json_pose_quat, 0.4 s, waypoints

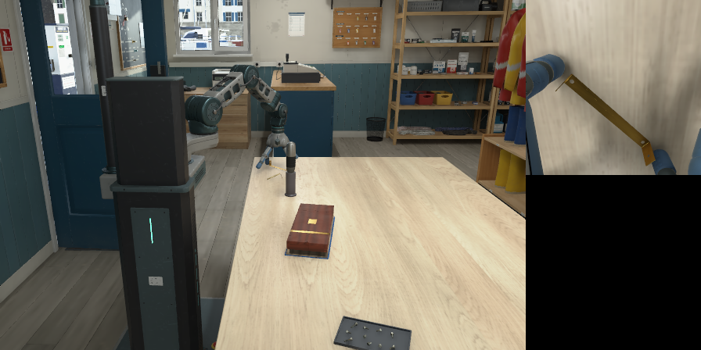R 586 -363 778, 0 0 -100, 69 72 0, 130, tips 0 -75 158, 124 0 138, 0 74 158, -124 0 138. Base. Camera -1498 -456 1374, 95 8 -30, 8 -100 -1
{"arm": {"position": [0.586, -0.363, 0.778], "rotation": [0.000, -0.372, -0.928, 0.001], "gripper": 0.130, "thumb": [0.000, -0.075, 0.158], "index": [0.124, 0.000, 0.138], "middle": [0.000, 0.074, 0.158], "ring": [-0.124, 0.000, 0.138]}, "base": [0.000, 0.000, 0.000]}

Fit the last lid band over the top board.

{"arm": {"rotation": [-0.001, -0.372, -0.928, 0.001], "gripper": 0.115, "thumb": [0.000, -0.066, 0.158], "middle": [0.000, 0.065, 0.158]}}
